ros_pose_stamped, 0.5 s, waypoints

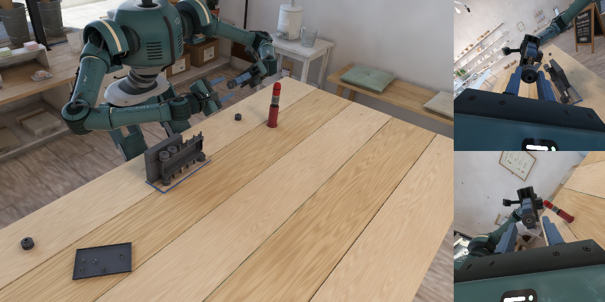R 452 -30 280, 0 100 0, 71 0 -71, 50. L 449 17 279, 0 -100 0, -71 0 -71, 29. Base. Camera 1177 -890 850, -51 62 -60, 75 66 4
right_pose: {position: {x: 0.4516, y: -0.0295, z: 0.2798}, orientation: {x: -0.653, y: -0.272, z: -0.270, w: 0.653}}
right_gripper: {position: 0.0497}
left_pose: {position: {x: 0.4490, y: 0.0174, z: 0.2791}, orientation: {x: 0.273, y: -0.653, z: 0.653, w: 0.270}}
left_gripper: {position: 0.0290}
base: {forward: 0.0000, left: 0.0000, turn_left: 0.000}

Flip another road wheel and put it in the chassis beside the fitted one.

right_pose: {position: {x: 0.4480, y: 0.0011, z: 0.2791}, orientation: {x: -0.653, y: -0.272, z: -0.270, w: 0.653}}
right_gripper: {position: 0.0417}
left_gripper: {position: 0.0198}
base: {forward: 0.0000, left: 0.0001, turn_left: 0.000}
